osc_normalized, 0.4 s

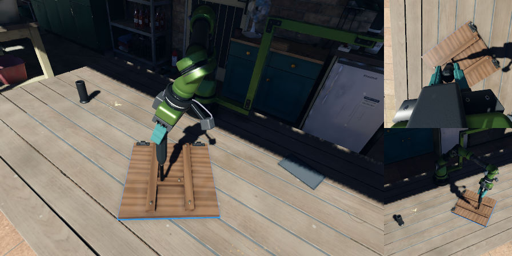R 471 141 224, 8 -36 -93, -97 -22 0, 29. Camera 792 431 593, -67 -40 -62, -57 82 8

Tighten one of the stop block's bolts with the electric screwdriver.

[0.002, 0.000, -0.009, 0.000, 0.000, 0.000, 1.00]
